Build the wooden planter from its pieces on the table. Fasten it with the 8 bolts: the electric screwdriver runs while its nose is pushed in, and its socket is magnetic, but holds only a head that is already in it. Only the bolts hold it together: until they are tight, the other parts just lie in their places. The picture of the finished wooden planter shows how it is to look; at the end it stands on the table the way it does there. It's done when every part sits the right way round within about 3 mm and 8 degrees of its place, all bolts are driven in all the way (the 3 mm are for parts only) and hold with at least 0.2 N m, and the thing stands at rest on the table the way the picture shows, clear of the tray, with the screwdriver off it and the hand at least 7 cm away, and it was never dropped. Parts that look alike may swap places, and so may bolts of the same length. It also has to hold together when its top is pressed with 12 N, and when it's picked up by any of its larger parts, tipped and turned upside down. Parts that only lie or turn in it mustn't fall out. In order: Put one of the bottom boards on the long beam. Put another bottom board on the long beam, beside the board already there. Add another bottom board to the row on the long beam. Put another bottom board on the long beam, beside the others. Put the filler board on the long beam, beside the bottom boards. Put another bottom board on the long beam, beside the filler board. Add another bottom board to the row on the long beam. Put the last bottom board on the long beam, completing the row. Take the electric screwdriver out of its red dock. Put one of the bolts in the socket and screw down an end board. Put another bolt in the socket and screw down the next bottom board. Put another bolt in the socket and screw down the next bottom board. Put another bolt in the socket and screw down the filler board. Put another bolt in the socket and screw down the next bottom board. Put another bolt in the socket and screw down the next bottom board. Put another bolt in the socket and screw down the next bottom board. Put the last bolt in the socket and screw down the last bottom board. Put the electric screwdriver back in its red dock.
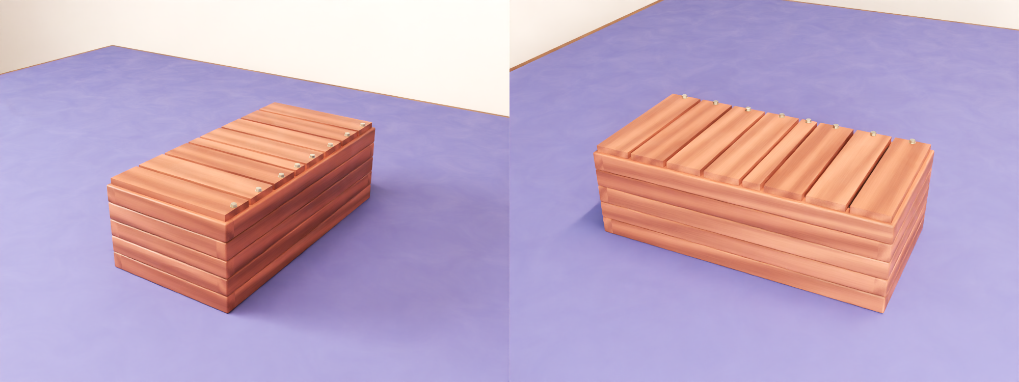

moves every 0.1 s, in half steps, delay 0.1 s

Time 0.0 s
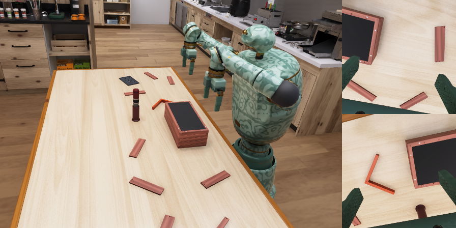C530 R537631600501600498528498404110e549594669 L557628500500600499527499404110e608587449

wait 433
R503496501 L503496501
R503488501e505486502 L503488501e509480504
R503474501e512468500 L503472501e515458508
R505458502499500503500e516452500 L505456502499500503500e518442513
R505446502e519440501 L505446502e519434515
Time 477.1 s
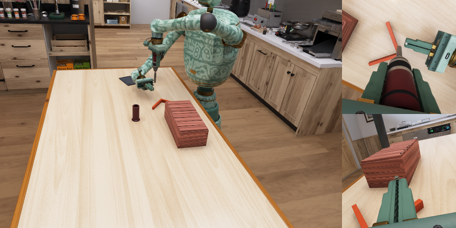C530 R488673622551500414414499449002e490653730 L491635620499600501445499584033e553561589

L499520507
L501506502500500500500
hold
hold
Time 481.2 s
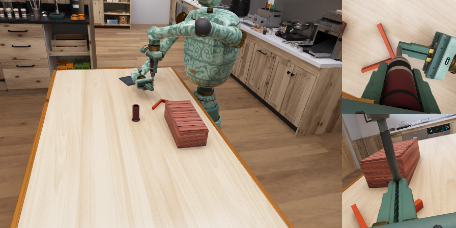C530 R488674622551500414414499449002e490653730 L488644622499600501447499584033e549567591

hold
hold
R501496502
hold
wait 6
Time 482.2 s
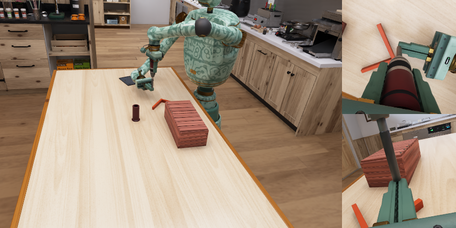C530 R488674622551501414414499449002e490653730 L488644622499600501447499585033e549567591

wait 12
R503498501498500501516
hold
hold
hold
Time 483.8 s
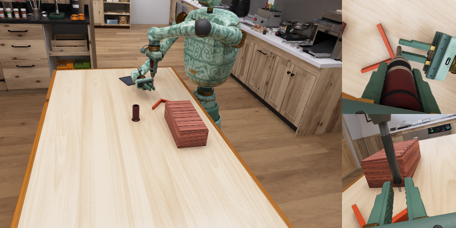C530 R488673621551500414414499449018e490653730 L488645622499600501447499585033e549568591

L501494502
L501488502
R498498505 L502478499
R489498522 L506466490
R476500540504500498500 L513458477500498500500
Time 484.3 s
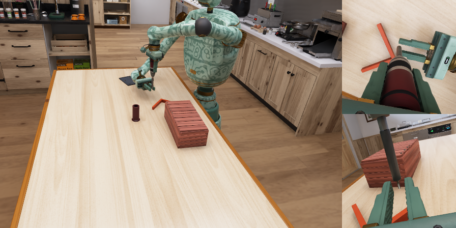C530 R488673622551500414414499449018e490653732 L488642622499600501447499585033e550565590

R466504559517500489500 L524464448500490500500
R463508570534502475503 L535476422500480500500
R467512568552506462500 L544486405500470500500
R471514559562508455497 L548494403500464500500
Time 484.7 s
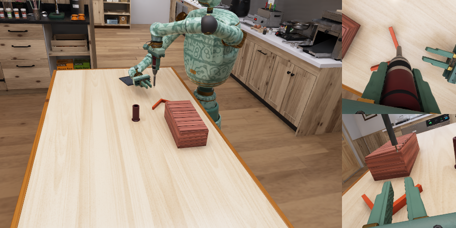C530 R481674633551507414414513450021e486650740 L492636611499600501440498580033e557562584

R471512555567514452500e470462550 L547496402500462500500
R471512555570518453497 L546496400499460498500
R473512556568524454497 L546496400499460498500
R473510556566528455500 L542496402500462500500
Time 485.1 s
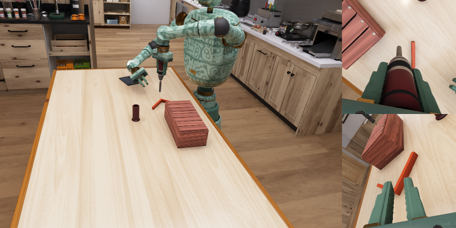C530 R475677645549530418423560476016e480642752 L502636590499600501421498561033e570562574

R472510556566532455500 L544494401500462500500
R471510555566536457500 L544492401500462500500e547498481
R470512557564542458500 L545494398499460498500
R470512557563544461497 L543494404499464498500
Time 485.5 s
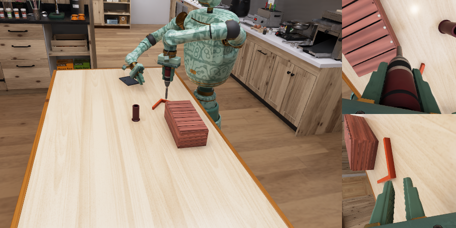C530 R469680657544553427448581527015e474632760 L511635569498600501407498536033e582563569

R470510557562548464507 L542498406498472501500
R470510557561552466500 L538506415498480501500
R471510559559556470500 L527518444
R471512559555560472500 L512524473499496498500
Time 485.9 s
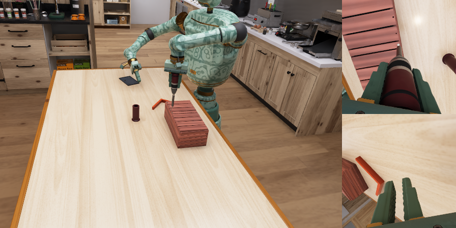C530 R462683669537571441487567573012e471623766 L520636549498600501401498515033e589565566

R471510559553562476500 L503516494
R468510558552566478503
R468508558551568481500 L501496502
R471508559549570485497
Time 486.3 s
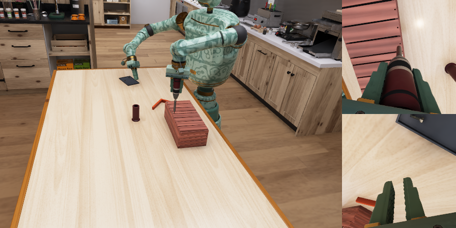C530 R455686682528586457535533588015e470617769 L522640546499600500401499513033e589568565

R469508560545572491500
R470508557540570494497
R477506546532558496500
R482504535525546500500
